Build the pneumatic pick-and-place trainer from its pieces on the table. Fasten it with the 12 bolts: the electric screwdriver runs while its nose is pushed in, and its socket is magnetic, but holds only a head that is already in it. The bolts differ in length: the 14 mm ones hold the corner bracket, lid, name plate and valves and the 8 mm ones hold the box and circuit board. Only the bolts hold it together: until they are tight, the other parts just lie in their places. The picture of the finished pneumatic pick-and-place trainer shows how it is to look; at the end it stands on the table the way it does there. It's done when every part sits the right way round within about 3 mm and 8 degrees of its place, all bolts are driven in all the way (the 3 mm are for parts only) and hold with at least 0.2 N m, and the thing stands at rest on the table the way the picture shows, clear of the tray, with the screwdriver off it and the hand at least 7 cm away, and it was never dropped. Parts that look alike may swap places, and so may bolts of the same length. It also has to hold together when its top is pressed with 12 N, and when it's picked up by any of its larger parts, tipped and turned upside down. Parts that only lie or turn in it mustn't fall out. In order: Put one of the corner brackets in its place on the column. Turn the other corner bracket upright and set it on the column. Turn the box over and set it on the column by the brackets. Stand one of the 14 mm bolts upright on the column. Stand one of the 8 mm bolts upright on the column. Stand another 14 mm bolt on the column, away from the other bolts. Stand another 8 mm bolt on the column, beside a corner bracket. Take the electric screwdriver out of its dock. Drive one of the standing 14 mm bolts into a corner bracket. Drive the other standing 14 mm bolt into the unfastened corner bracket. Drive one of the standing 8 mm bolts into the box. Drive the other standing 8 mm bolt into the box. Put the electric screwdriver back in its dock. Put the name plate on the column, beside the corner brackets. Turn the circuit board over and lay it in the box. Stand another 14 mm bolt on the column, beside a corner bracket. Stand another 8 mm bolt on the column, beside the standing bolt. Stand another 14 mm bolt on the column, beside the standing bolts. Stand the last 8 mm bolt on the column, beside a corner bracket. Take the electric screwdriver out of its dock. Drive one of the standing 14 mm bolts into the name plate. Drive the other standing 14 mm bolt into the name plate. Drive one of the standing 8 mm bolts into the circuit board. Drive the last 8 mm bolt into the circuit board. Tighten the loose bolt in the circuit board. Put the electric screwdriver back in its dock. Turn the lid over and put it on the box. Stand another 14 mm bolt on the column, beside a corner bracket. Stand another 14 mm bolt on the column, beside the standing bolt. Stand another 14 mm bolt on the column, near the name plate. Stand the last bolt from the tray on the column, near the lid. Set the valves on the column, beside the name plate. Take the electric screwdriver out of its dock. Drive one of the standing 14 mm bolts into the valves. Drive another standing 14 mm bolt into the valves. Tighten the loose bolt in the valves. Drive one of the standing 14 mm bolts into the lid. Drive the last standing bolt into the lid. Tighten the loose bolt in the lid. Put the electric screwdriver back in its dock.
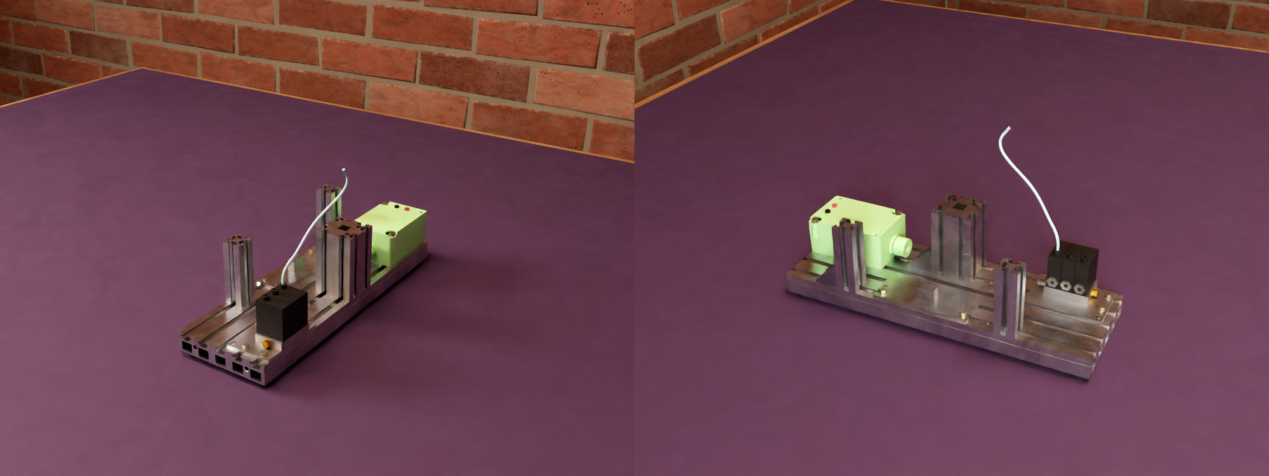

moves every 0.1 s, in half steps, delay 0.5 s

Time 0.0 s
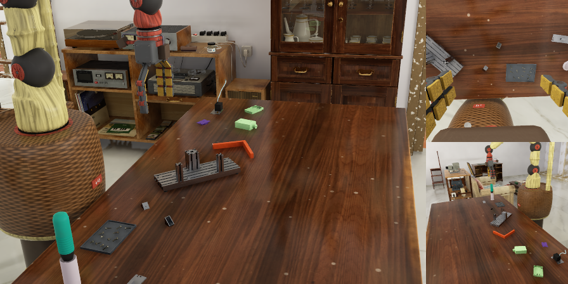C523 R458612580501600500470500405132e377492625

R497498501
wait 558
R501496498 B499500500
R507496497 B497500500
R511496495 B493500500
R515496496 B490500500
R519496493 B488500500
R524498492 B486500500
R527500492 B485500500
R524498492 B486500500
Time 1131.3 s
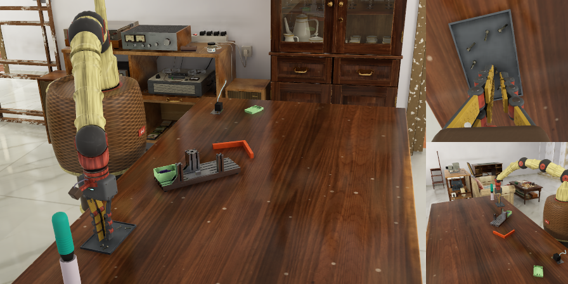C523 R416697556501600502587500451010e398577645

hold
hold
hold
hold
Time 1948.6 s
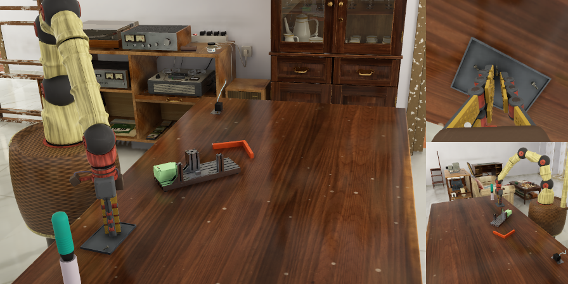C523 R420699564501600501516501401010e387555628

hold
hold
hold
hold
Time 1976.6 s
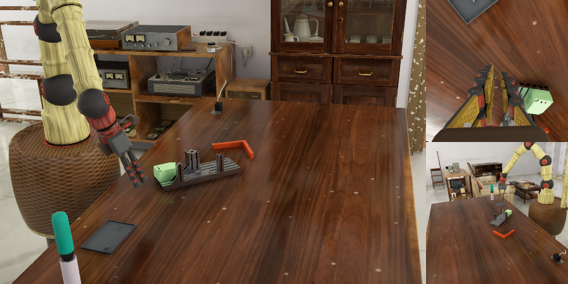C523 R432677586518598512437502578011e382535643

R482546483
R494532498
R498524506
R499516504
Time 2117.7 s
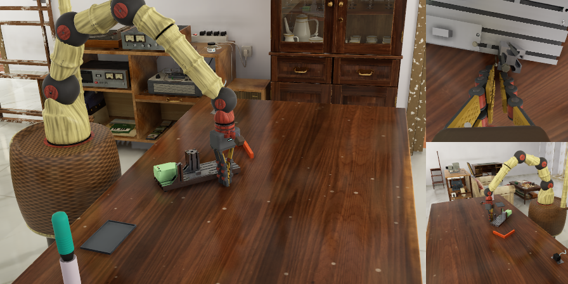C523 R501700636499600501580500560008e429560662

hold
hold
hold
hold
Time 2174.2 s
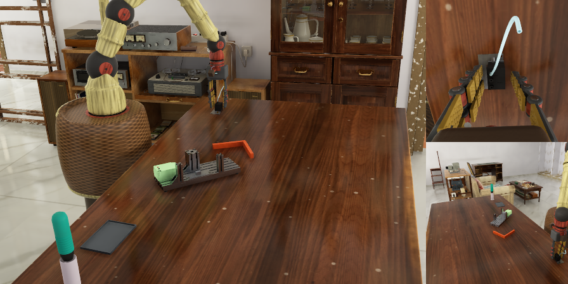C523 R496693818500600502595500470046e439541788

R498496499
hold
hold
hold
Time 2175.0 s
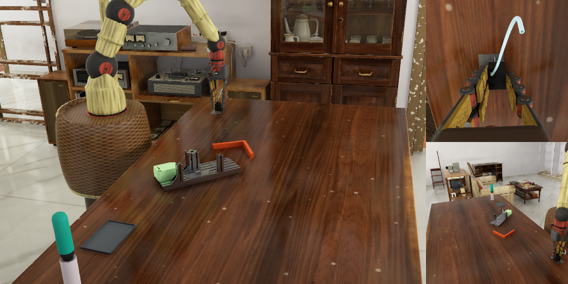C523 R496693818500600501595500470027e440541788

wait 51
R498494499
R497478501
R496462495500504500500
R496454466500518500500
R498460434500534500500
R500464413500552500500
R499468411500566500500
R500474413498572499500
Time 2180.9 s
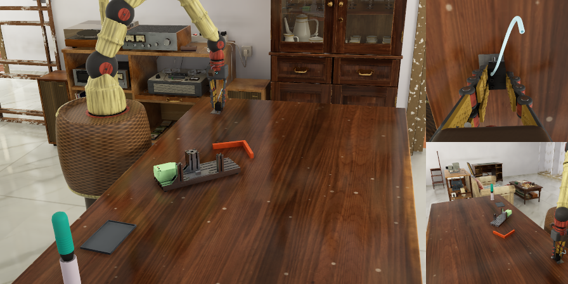C523 R496691818500600502595500470027e437539787

R500482416497572501500
R499486418497572501500
R496488418497572501500
R497484417498572499500
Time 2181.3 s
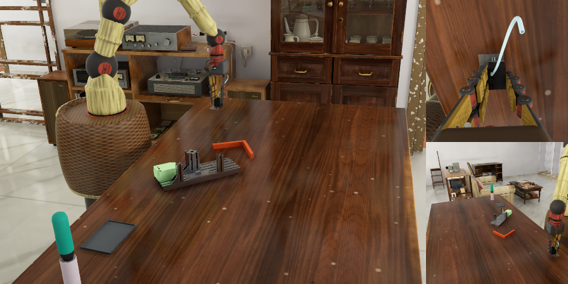C523 R496684805501600502583501445027e433534778

R497482417500572500500
R496484416500572500500
R496488416497572501500
R495490413497572501500
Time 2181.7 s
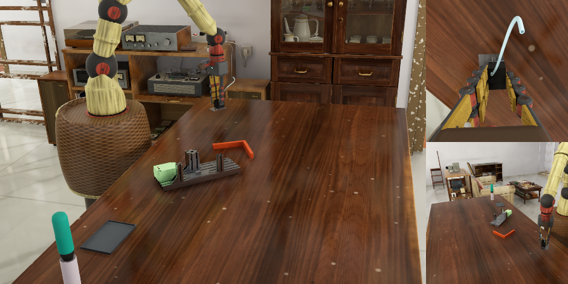C523 R497680787501600501539500408027e430532770

R496490411497572501500
R496492411498572499500e509496465
R498492412498572499500
R498490412498572499500
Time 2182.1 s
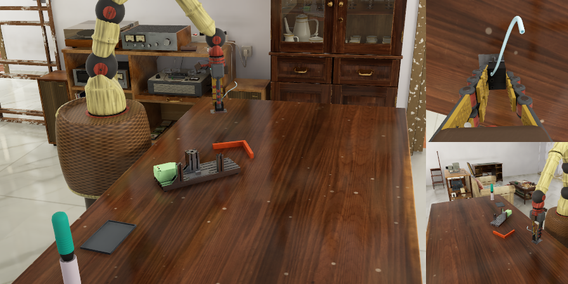C523 R498678772501600501495501400027e428530762

R498488412497570501500
R496488411497570501500
R496490411500572500500
R495494413500572500500
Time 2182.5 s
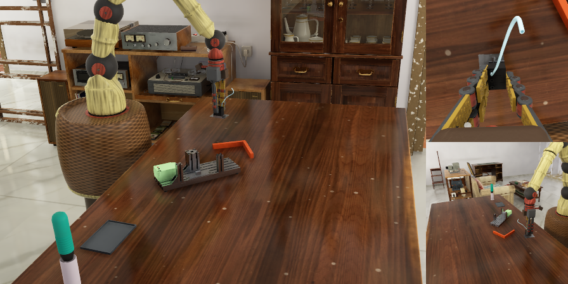C523 R498677753501600500446500416027e428529755

R496494411498572499500
R497494414497572501500
R499494415497572501500
R500496416497570501500
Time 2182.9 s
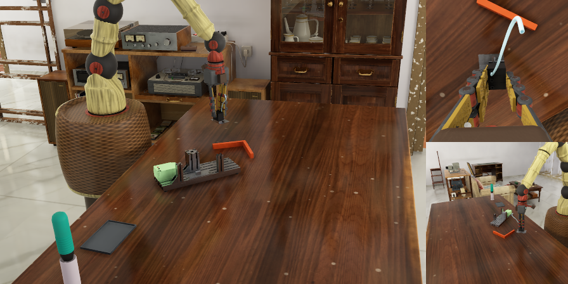C523 R498675735500600499412500453027e427529747

R499496415498570499500
R500500416498572499500
R502502417498572499500
R502504417498572499500
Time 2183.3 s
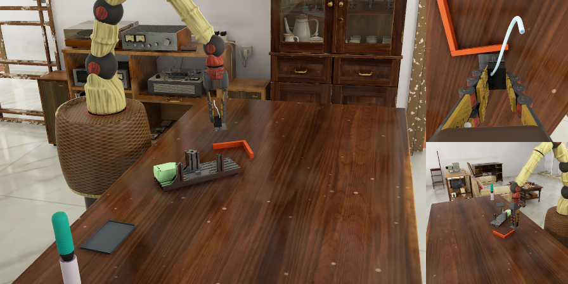C523 R497675716500600500400500503027e428530740

R499502418498570499500
R499504415500566500500
R498506412499558502500
R496516411497536501500
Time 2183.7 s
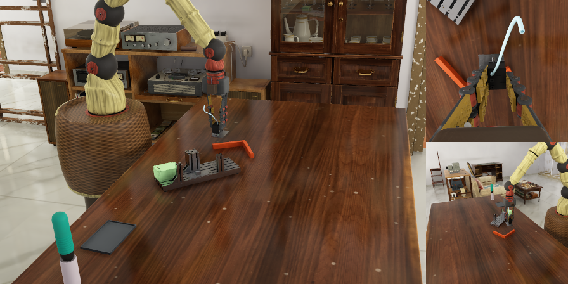C523 R497675696499600500418500557027e429533732

R496524418
R497528450498502499500
R502526482
R501522503
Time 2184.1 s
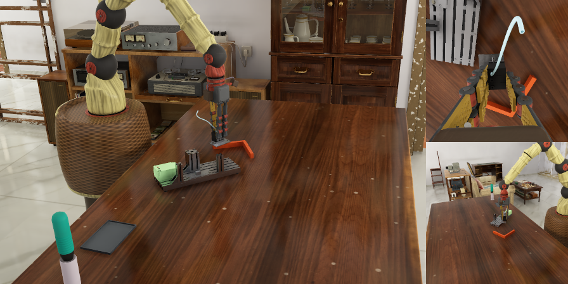C523 R497677678499600501453499588027e432537723

R501516506
R499508504
hold
hold
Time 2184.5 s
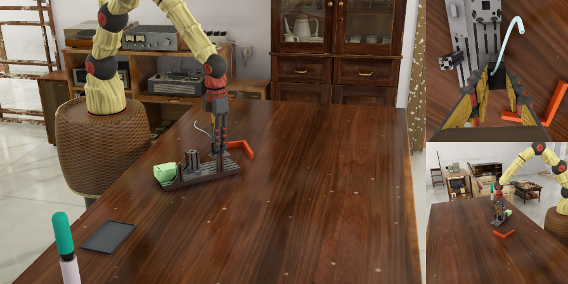C523 R497683667499600500459499591027e435543715

hold
hold
hold
hold
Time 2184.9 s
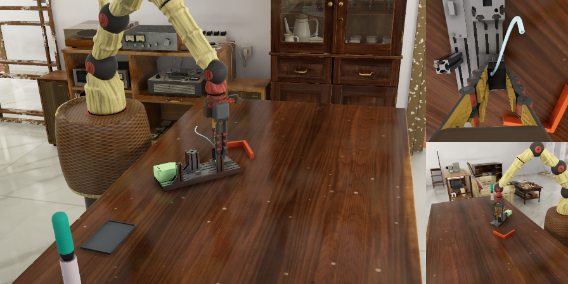C523 R497686667499600500459500591027e436544715

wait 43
R499498502
R500498500
R502500501
R502502501
R499502502
R498502503
R498502503
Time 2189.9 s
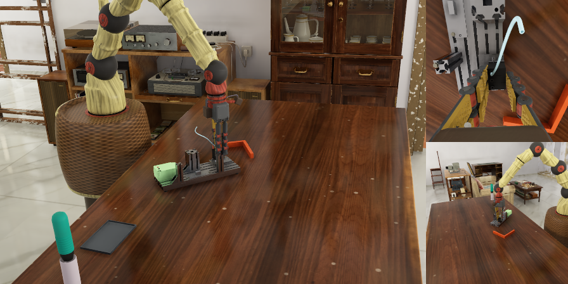C523 R497686667499600500458500591027e436544715

R499502502
R497504501
R499496502
hold
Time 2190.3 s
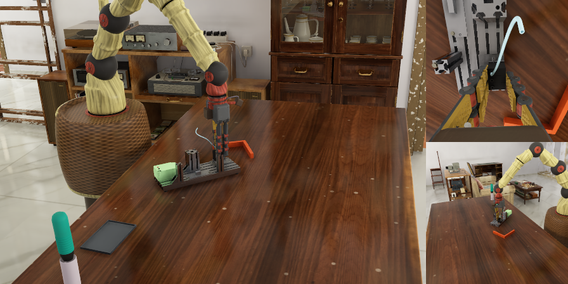C523 R498687667499600500459500591027e437545714

hold
hold
hold
hold
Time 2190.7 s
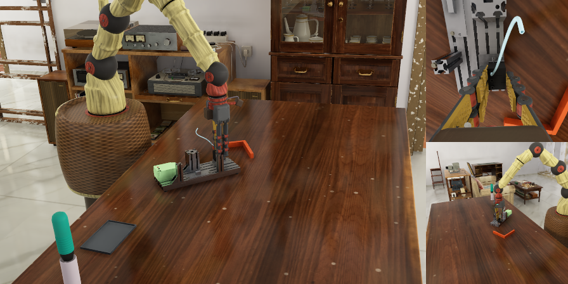C523 R498687667499600500458500591027e437545714

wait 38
R497496501500500500514
R497496501500500500507
hold
hold
hold
hold
hold
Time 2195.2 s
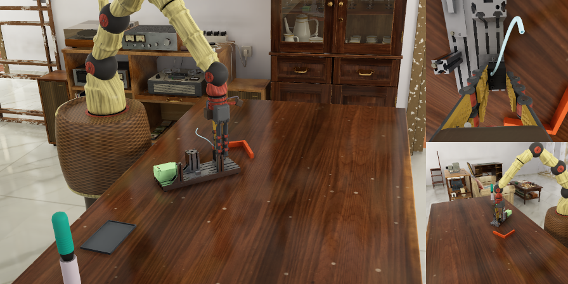C523 R498687667499600500458500591028e437545714

hold
hold
hold
hold
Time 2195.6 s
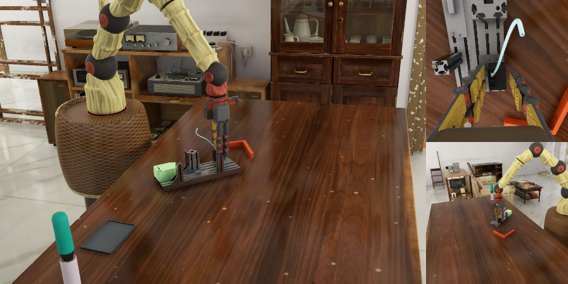C523 R497687667499600500459500591034e437545714

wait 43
R499494502
R501482503
R501468503
R499454502
R499444502
R500438500
R501434503500500500519
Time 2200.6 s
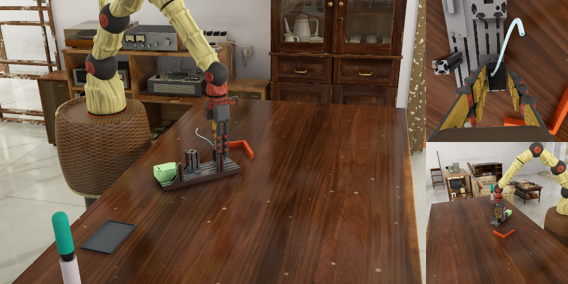C523 R498685667499600500458500591034e437544714

R499426502
R496418502500500500524
R493414503
R495420504
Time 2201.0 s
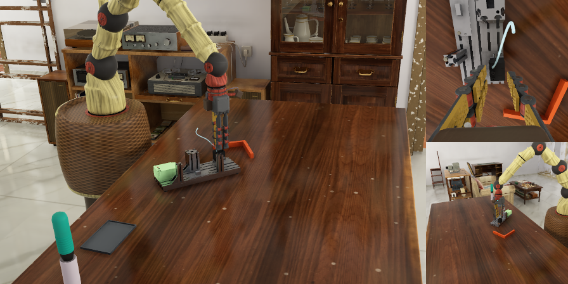C523 R498676667499600500458500591034e433540718

R499440502
R500462500
R500480500
hold
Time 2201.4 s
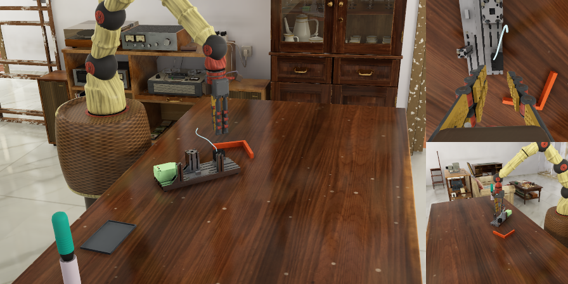C523 R497660667500600499458500591036e426534722

hold
hold
hold
hold
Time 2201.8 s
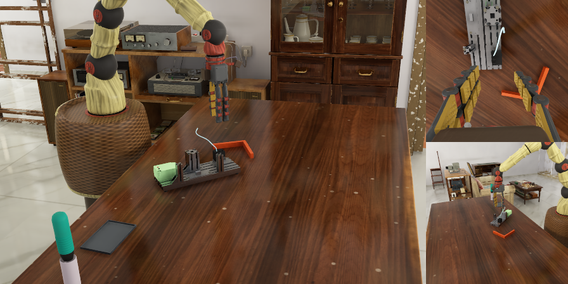C523 R497652667499600500458500591058e424532724

hold
B500497500
B500488500
B500475500
B500462499
B499451499
B499442499
B499437499
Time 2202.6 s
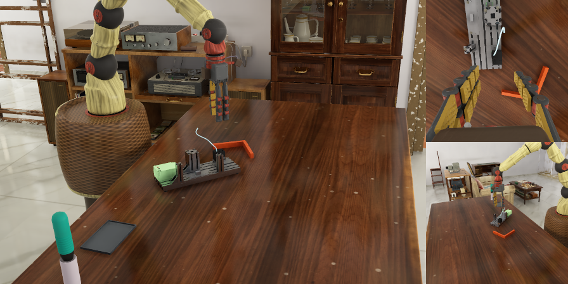C523 R497651667499600500458500591058e423532723

B500434499
B500435499
B499439499
B499447499
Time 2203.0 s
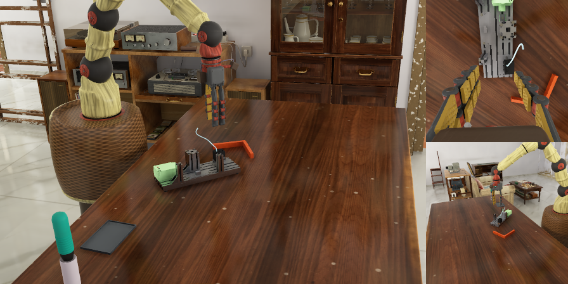C523 R491652647499600500459500591058e417532704

B499457499
B500469499
B500482500
hold
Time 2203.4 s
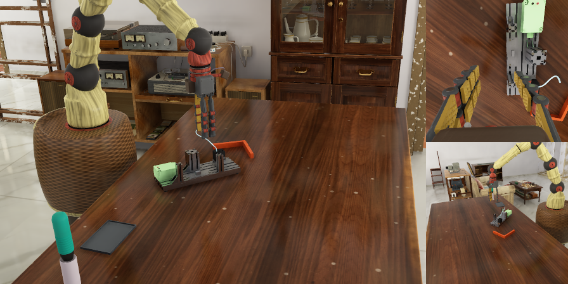C523 R483652621499600500459500591058e410532679

hold
hold
hold
hold
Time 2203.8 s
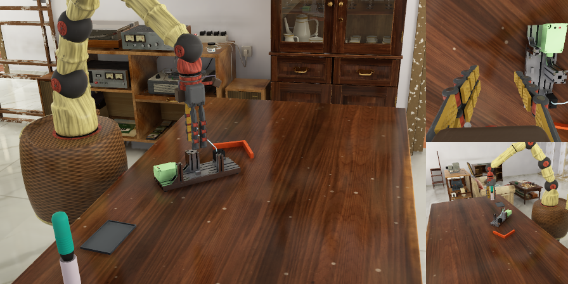C523 R479651609499600500459500591058e405531667

hold
hold
hold
hold
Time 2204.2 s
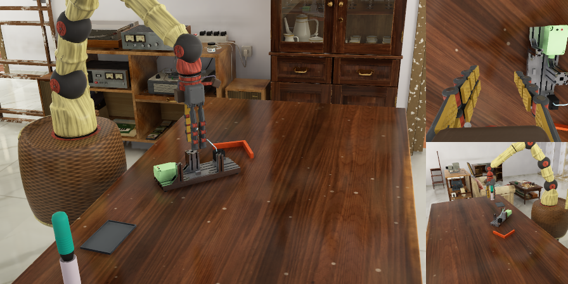C523 R479651609499600500459500591058e405532666

hold
hold
hold
hold
